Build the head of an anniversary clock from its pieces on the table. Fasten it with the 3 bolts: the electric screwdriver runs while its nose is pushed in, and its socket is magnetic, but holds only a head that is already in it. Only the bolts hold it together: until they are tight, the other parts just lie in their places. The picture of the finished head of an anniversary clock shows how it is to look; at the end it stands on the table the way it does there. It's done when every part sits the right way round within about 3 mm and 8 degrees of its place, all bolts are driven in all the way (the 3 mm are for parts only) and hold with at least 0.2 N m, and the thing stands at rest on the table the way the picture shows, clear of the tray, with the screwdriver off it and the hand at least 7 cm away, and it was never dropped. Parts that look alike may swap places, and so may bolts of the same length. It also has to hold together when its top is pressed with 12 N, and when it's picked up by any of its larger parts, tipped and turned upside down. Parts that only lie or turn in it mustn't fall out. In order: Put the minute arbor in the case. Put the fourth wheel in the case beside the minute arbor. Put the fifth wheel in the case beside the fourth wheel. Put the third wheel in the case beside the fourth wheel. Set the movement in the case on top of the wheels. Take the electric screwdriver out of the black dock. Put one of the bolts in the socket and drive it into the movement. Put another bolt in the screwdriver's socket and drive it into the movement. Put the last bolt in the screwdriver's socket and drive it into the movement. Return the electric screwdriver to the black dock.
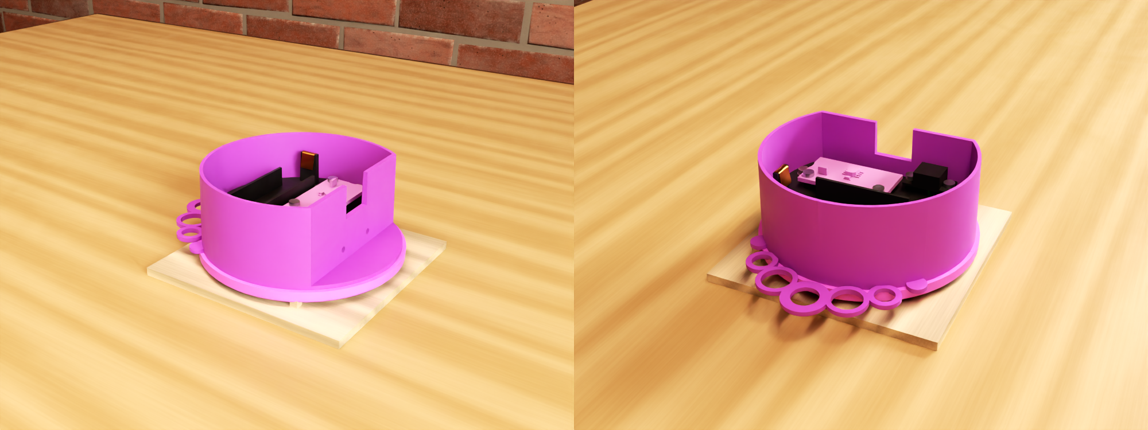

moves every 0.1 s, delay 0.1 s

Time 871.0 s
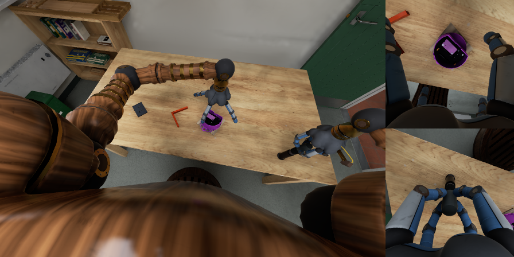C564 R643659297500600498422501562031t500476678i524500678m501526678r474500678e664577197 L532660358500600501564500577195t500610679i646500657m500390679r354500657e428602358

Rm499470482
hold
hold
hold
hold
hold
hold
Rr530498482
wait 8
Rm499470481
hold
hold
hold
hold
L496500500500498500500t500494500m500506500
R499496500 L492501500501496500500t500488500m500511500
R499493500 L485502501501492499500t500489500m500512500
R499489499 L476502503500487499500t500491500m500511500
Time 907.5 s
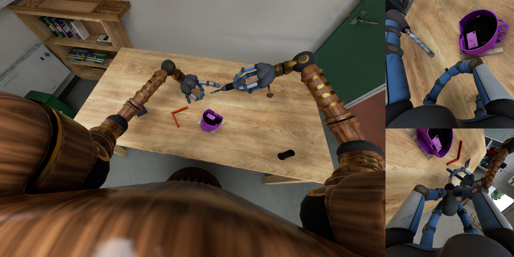C565 R563636383421560514449424539030t500476678i524499678m500525678r474499678e649613275 L517671392573567486482499402000t500508663i636500666m500492662r365500666e403641320

R493503500e498501504
R496501499
R498499499
hold
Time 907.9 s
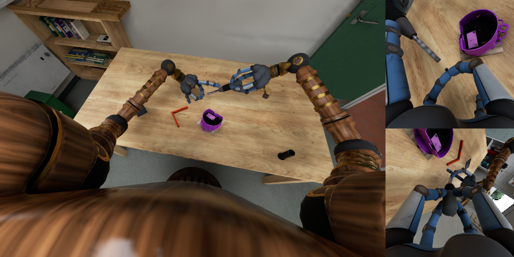C565 R560638384421560514448424539030t500476678i524499678m500525678r474499678e648613276 L517670392573567486482499402000t500508663i636500666m500492662r365500666e403641320

Rm499471482
hold
hold
hold
hold
hold
hold
hold
hold
hold
hold
hold
hold
hold
hold
hold
hold
Ri472500484
hold
hold
hold
Ri472500483
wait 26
L500499499t500499499
L503498498
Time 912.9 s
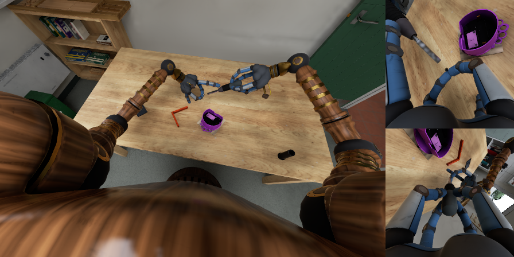C565 R560638384422560514448424539030t500476678i524499678m500525678r474499678e648613276 L517670392573567486482499402000t500508663i636500666m500492662r365500666e403641320

L505497498
L507496498
L508496498
L507497498
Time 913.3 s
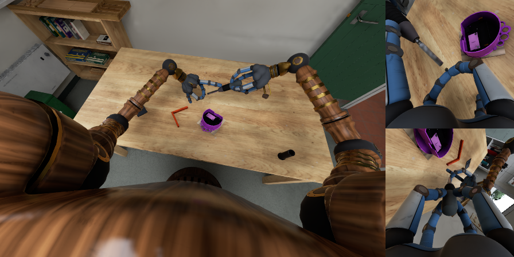C565 R560638384422560514448424539030t500476678i524499678m500525678r474499678e648613276 L520669391573567486482499402000t500508662i636500666m500492662r365500666e404641321

L505496499
hold
hold
L500499498
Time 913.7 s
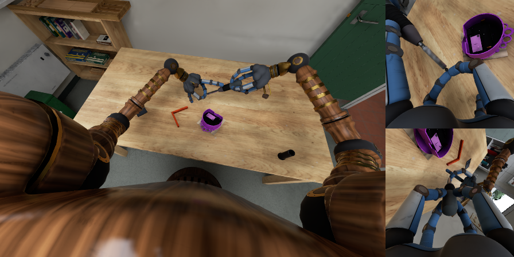C565 R560638384422560514448424539030t500476678i524499678m500525678r474499678e648613276 L522668391573567486482499402000t500508662i636500666m500492662r365500666e405640322

hold
hold
hold
Ri472499483
hold
hold
hold
hold
hold
hold
hold
hold
Ri472500483
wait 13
L500500499
L501500499
L501498499
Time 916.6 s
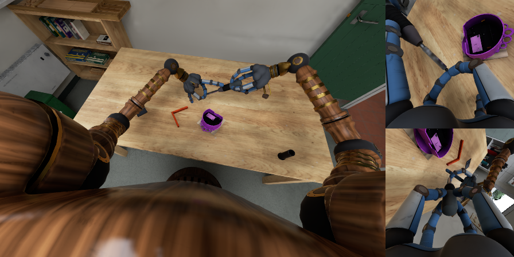C565 R560638384422560514448424539030t500476678i524499678m500525678r474499678e648613276 L522668391573567486482499402000t500508662i636500666m500492662r365500666e405641322

L501497498
R499498498 L502497498
Rt499522487 L502498498
Rt499522487 L501497499e500496505
